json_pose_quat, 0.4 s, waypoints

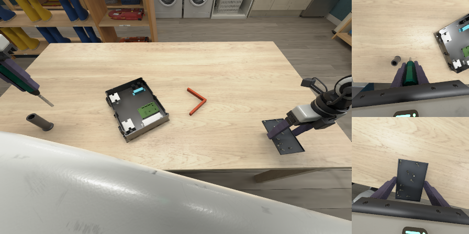R 463 -341 93, -1 0 -100, 36 -93 -1, 96. L 349 618 229, 0 0 -100, 41 -91 0, 29. Base. Camera 139 17 570, 52 13 -84, 24 -97 0
{"right": {"position": [0.463, -0.341, 0.093], "rotation": [0.002, -0.983, -0.185, 0.002], "gripper": 0.096}, "left": {"position": [0.349, 0.618, 0.229], "rotation": [0.002, -0.977, -0.211, -0.001], "gripper": 0.029}, "base": [0.000, 0.000, 0.000]}

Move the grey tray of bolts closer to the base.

{"right": {"position": [0.473, -0.191, 0.092], "rotation": [-0.001, -0.908, -0.418, 0.000], "gripper": 0.086}, "left": {"position": [0.348, 0.619, 0.230], "gripper": 0.000}}
